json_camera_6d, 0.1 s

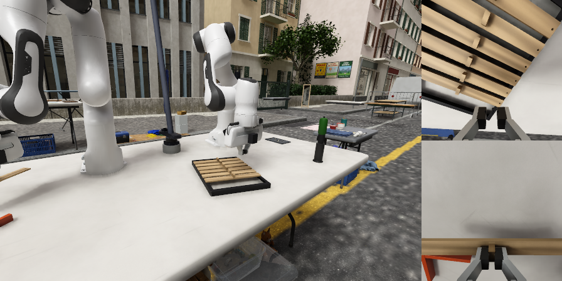R -648 108 594, -2 97 25, 9 -24 97, 7. L 133 45 831, -2 97 25, 73 -15 67, 14. Camera 355, 2 -97 -25
{"right": {"position": [-0.648, 0.108, 0.594], "rotation": [-0.996, -0.040, 0.078, 0.086, -0.244, 0.966], "gripper": 0.007}, "left": {"position": [0.133, 0.045, 0.831], "rotation": [-0.683, -0.196, 0.704, 0.730, -0.152, 0.666], "gripper": 0.014}}

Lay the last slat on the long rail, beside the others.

{"right": {"position": [-0.594, 0.113, 0.575], "rotation": [-0.986, -0.060, 0.154, 0.164, -0.241, 0.957], "gripper": 0.000}, "left": {"position": [0.164, 0.023, 0.869], "rotation": [-0.871, -0.137, 0.472, 0.491, -0.211, 0.845], "gripper": 0.014}}
